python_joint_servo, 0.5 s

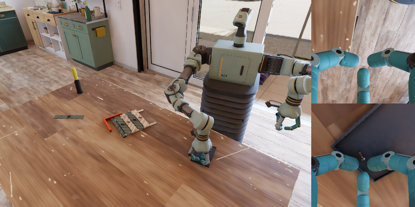R joints 71 11 -76 69 -145 106 95, 585 -27 13, 6 6 -100, -30 95 4, 15, tips 0 -16 132, 13 8 132, -14 8 132. L joints 112 64 -106 130 -113 105 -121, 369 296 173, 0 -1 -100, -88 -47 0, 15, tips 0 15 132, 13 -8 133, -14 -8 133. Torso joints 293. Base. Camera 1307 92 844, -74 -38 -56, -44 90 -3
right.servo_j([1.246, 0.191, -1.325, 1.210, -2.535, 1.857, 1.653])
right.gripper.move(0.015)
right.move_thumb(0.000, -0.016, 0.132)
right.move_index(0.013, 0.008, 0.132)
right.move_middle(-0.014, 0.008, 0.132)
left.servo_j([1.960, 1.118, -1.850, 2.264, -1.976, 1.831, -2.113])
left.gripper.move(0.015)
left.move_thumb(0.000, 0.015, 0.132)
left.move_index(0.013, -0.008, 0.133)
left.move_middle(-0.014, -0.008, 0.133)
torso.move(0.293)
base.move(0.000, 0.000, 0.000)

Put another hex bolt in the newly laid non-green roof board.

right.servo_j([1.224, 0.215, -1.325, 1.246, -2.538, 1.839, 1.651])
right.move_middle(-0.014, 0.008, 0.133)
